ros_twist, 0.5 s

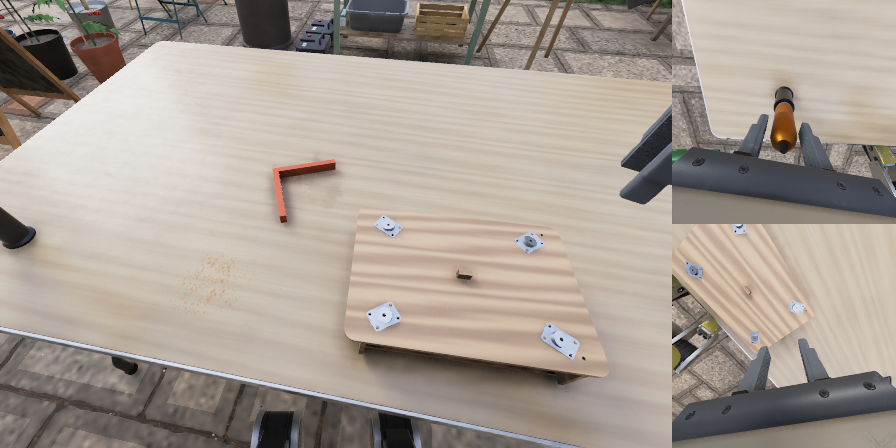R 330 -290 243, 0 0 -100, 85 -52 0, 40. L 426 564 166, 0 0 -100, -34 -94 0, 44. Base. Head 0 52. Camera 115 0 440, 62 0 -79, 0 -100 0

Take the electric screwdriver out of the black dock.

right_twist: {linear: {x: 0.000, y: 0.000, z: 0.000}, angular: {x: 0.00, y: 0.00, z: 0.00}}
right_gripper: {position: 0.040}
left_twist: {linear: {x: 0.000, y: -0.001, z: -0.039}, angular: {x: 0.00, y: 0.00, z: 0.00}}
left_gripper: {position: 0.044}
cmd_vel: {linear: {x: 0.000, y: 0.000}, angular: {z: 0.000}}
head: {pan: 0.00, tilt: 0.00}
